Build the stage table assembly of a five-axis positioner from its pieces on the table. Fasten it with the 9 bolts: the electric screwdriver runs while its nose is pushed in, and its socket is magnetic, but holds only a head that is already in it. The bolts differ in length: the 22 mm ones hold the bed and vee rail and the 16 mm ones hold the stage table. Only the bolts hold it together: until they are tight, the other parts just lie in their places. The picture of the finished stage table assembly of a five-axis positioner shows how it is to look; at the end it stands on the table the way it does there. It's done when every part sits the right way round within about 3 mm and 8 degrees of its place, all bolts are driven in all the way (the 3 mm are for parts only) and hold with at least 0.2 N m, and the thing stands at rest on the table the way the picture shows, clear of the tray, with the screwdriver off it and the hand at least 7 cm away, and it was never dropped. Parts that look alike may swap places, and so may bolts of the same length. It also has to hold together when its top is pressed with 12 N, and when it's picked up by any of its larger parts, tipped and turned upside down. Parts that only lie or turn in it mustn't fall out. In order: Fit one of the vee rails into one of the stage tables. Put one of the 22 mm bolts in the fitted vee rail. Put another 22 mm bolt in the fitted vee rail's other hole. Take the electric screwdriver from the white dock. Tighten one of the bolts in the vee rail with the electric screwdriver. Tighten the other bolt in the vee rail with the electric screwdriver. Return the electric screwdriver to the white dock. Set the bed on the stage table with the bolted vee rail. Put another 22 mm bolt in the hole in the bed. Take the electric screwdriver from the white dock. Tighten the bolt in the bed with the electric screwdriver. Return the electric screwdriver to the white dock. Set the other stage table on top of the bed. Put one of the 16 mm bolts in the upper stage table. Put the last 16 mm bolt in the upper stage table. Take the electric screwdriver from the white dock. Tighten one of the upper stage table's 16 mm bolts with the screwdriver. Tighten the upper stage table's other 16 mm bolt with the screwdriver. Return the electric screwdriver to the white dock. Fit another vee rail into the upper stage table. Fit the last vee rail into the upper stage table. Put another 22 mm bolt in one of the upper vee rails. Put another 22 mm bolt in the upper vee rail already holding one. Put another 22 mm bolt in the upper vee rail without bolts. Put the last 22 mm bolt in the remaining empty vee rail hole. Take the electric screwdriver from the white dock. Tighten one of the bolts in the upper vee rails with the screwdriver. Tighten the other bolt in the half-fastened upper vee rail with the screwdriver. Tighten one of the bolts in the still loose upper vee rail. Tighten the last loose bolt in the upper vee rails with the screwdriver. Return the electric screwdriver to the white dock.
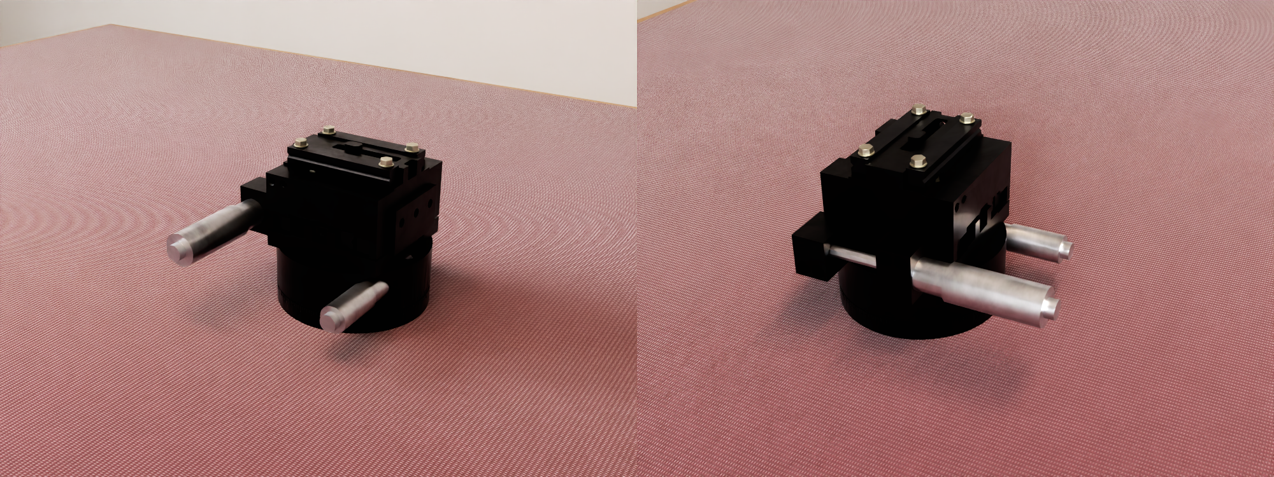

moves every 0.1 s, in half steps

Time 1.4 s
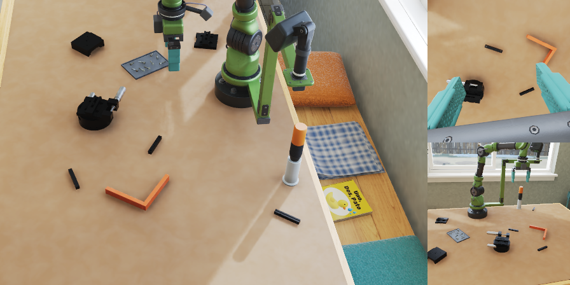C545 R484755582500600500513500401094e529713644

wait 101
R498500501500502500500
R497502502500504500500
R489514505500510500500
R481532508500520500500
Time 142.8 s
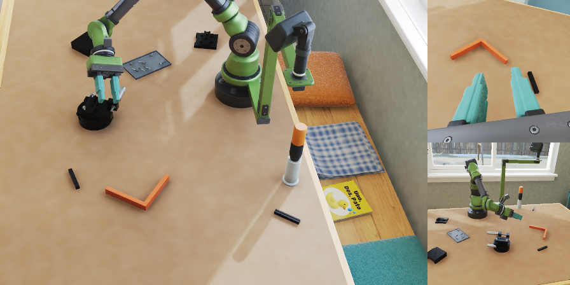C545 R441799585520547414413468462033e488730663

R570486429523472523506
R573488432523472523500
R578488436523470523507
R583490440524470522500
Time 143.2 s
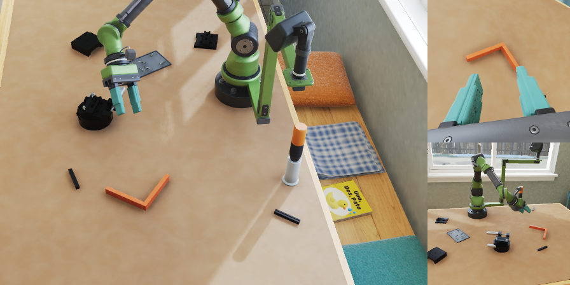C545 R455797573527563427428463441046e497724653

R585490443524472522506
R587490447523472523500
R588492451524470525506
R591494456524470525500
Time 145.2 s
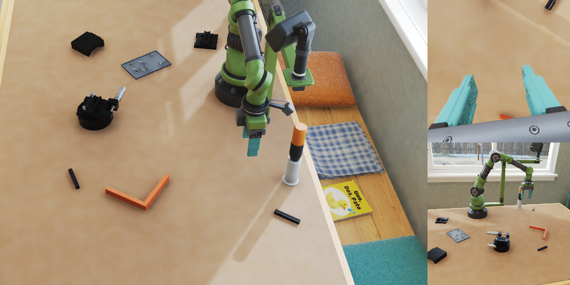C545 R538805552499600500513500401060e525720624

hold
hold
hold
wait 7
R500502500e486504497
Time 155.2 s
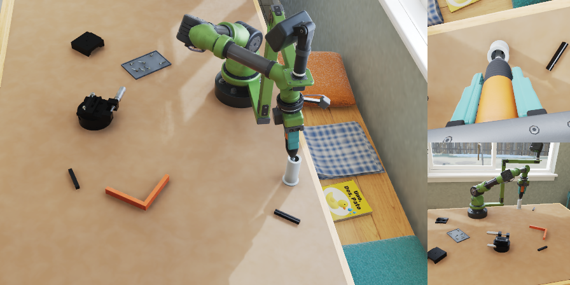C545 R567804556517599502513500401036e497748604

R487486499503500486500e474518508
R486482497501500487500
R484478498501500487500
R484474498502500489500
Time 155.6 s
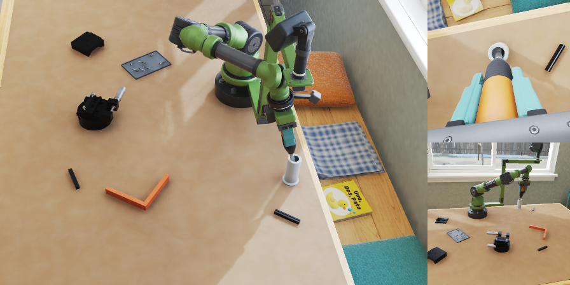C545 R564800556527596504513500401036e491751606

R484472498502500489500
R485468496501500490500
R484464498502500492500
R484462498502500492500e492500510
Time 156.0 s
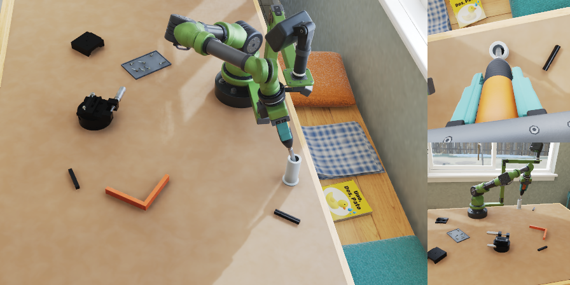C545 R561794555534594505513500401036e489751609

R489460498
R492466498501500497500
R497480499501500497500
hold
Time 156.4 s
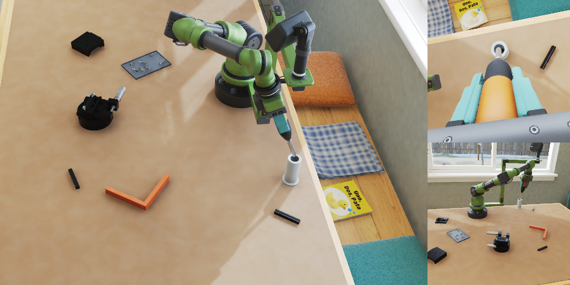C545 R559787555537593505513500401036e488750610

hold
hold
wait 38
R496498501
R489498498
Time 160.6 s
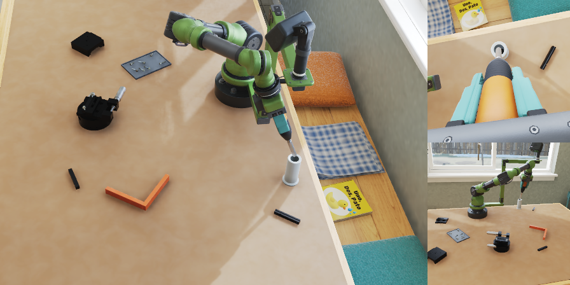C545 R559787555537593505513500401036e488750610

R469498494
R446498491e481506518
R436498490
R440496492
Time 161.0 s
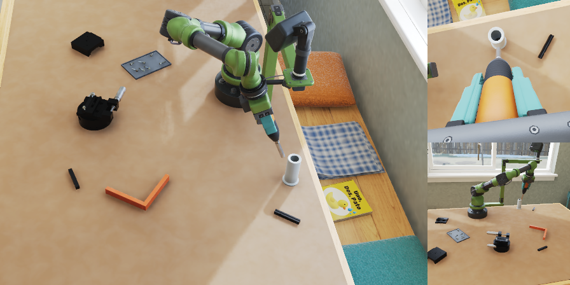C545 R549788553537593505513500401036e485751613

R450490493
R459480493498500501500
R456468491497500502500e499488513
R438458486495502503500
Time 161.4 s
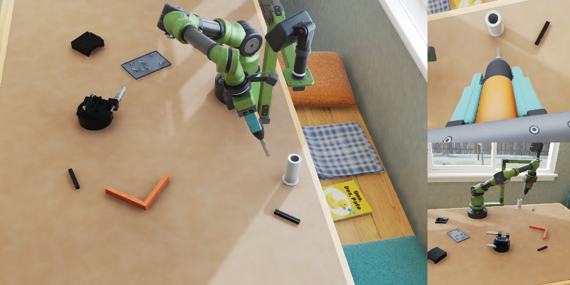C545 R540785552537593505514500401036e484749617

R421458483495502503500
R412466484493500504500
R406472486493500507500e499486520
R401476489493502507500
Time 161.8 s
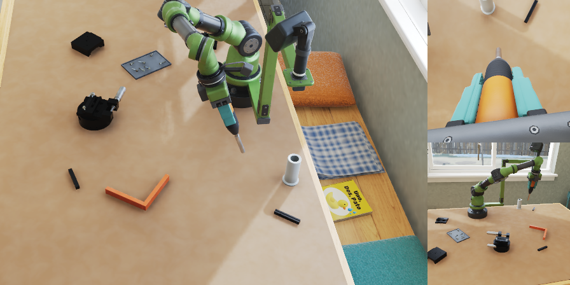C545 R523777549534594500513495401036e484744621

R400482495494502506500
R402486498494500509500
R404488504494500509500e496494515
R402488512496500508500
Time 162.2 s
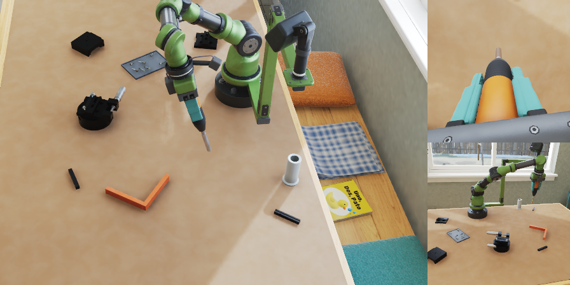C545 R499773548528596495513491401036e484742625

R401490518497502509500
R405492523497502509500
R405494527498500508500e492500517
R405496530498500508500
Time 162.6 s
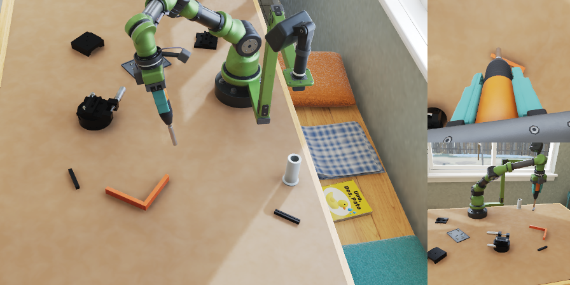C545 R477772553522597492513490401036e483741629

R406498536498500508500
R409498540499500510500
R412500545501500509500
R414504548501502509500
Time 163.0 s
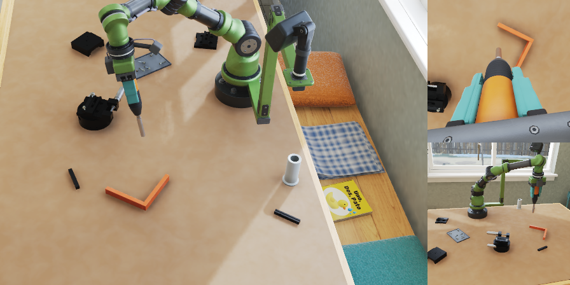C545 R458772562516598492513490401036e481741632

R416508551501502509500e484508523
R420508556501500509500
R424510563503500508500
R426510569503500508500
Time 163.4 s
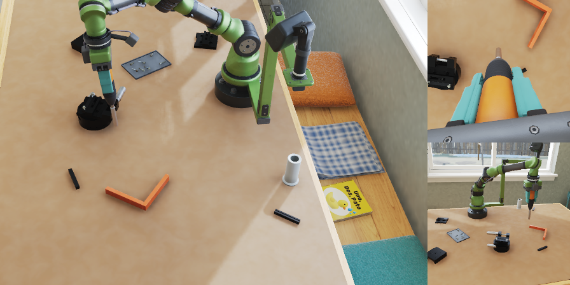C545 R442774572510599493513491401036e478742638

R430510571504500507500
R434510573504500507500
R437512576504500507500
R442516579504502507500e486508543
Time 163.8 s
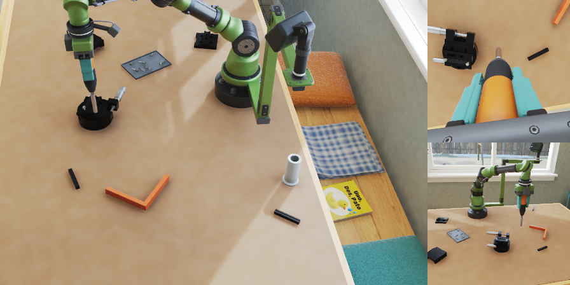C545 R425777590504600496514495401036e476743644

R449524578506502506500
R454532574506500506500
R465536562
R475538546502500503500
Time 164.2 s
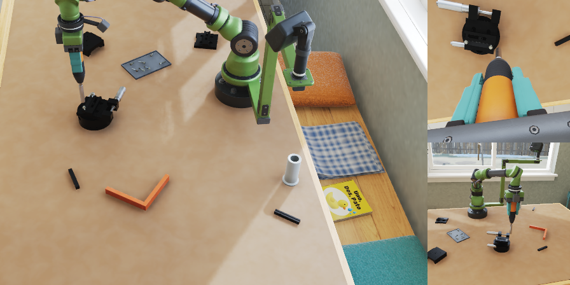C545 R415784606501600499513499401036e474745654

R486534526
R493522512
R498510504
hold
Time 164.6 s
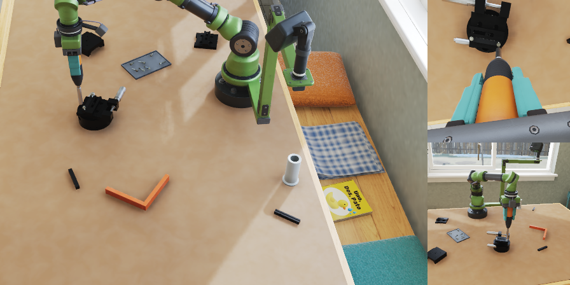C545 R413789609500600500513500401036e473747658

R502500499
hold
hold
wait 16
R503500501
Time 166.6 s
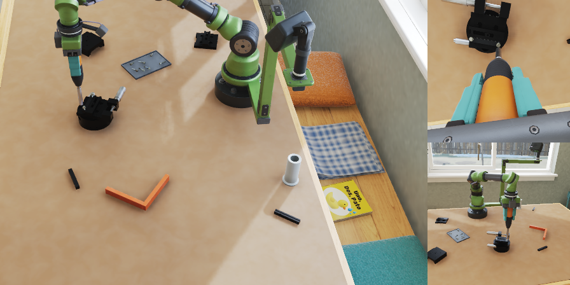C545 R414790609500600500513500401036e473747659

R506502501
R508504502
R507504500
R506502501
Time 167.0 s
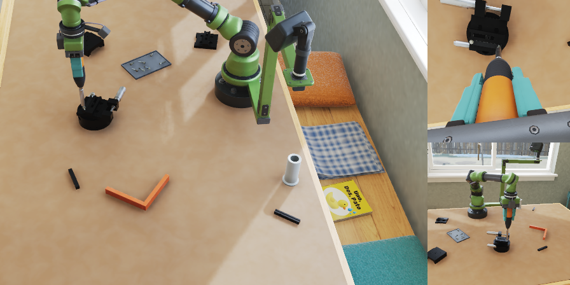C545 R415791609500600500513500401036e473747660

R504502499
R500502500
R500504500e496508505
R501506502
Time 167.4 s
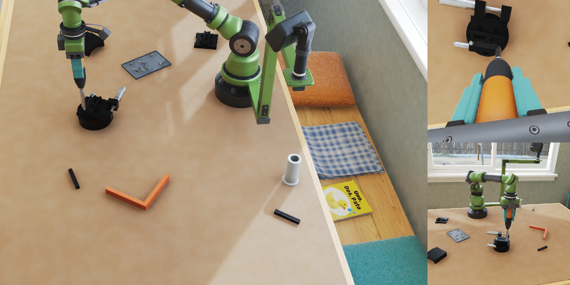C545 R415792609500600500513500401036e473747661

R501506502
R500508500
R500510500
R500510500
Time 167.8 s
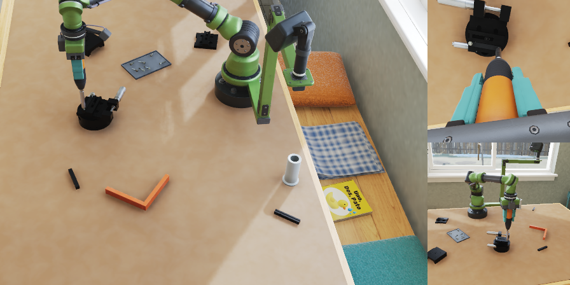C545 R415793609499600499513499401036e472748662

hold
hold
hold
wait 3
R498506501
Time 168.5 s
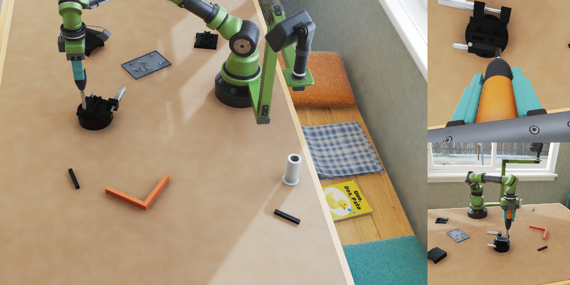C545 R416793609500600499513499401036e472748662

R500508500
R500510500
R500512500
R500512500
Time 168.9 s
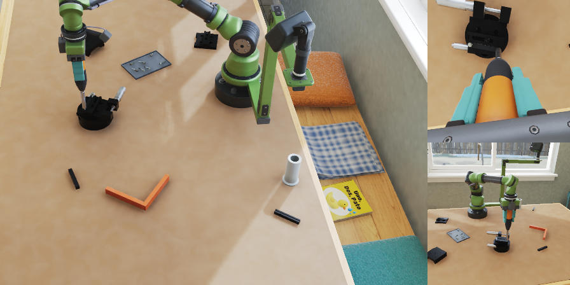C545 R416794609500600500513500401036e472748662

hold
hold
hold
hold
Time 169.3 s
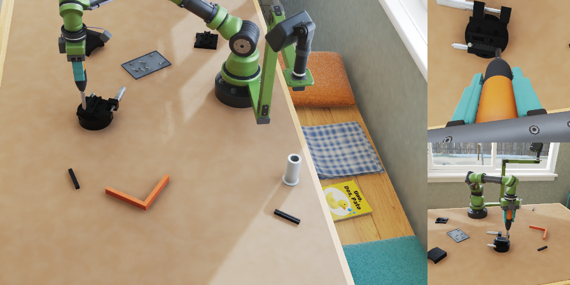C545 R416794609500600500513500401036e472748662

hold
R500510500
hold
R498510501
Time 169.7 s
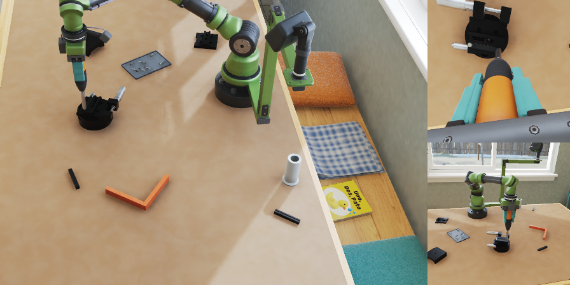C545 R416794609499600500513500401036e472748662

hold
hold
R500510500
hold
